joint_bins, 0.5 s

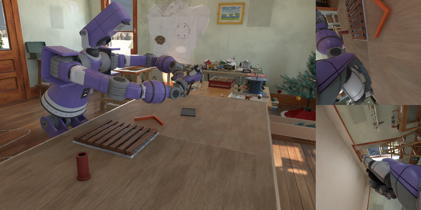R joints 109 -2 -89 54 76 40 127, 639 219 1111, -15 68 72, 95 29 -7, 0, tips 67 95 80, 21 34 77, 5 29 62, -11 27 57. L joints 119 70 -89 102 112 -39 -113, 601 240 917, 83 -8 -55, 27 92 27, 0, tips 18 -40 106, 20 -52 108, 7 -45 63, -10 -43 56. Torso joints 326. Base. Camera 970 -969 1237, -40 87 -29, 90 43 2

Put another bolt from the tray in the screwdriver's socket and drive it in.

130 127 122 127 135 132 128 0 128 128 128 128 128 128 128 128 128 128 128 128 128 130 128 130 126 129 130 0 128 128 128 128 128 128 128 128 128 128 128 128 128 128 128 128
